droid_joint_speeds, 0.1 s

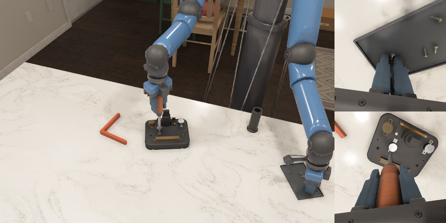R joints -26 30 63 0 -93 -61, 559 14 940, 0 1 -100, -100 6 0, 32. L joints 51 13 59 -8 -67 64, 322 559 777, -6 14 -99, -93 -37 0, 9. Torso joints 816. Base. Camera 1082 658 1674, -49 -55 -68, -75 66 0

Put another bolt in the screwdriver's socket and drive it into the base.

[0.00, 0.00, -0.09, 0.00, 0.09, 0.00, 1.00, 0.00, -0.01, 0.01, 0.00, -0.01, 0.00, 1.00, 0.000, 0.000, 0.000, 0.00]
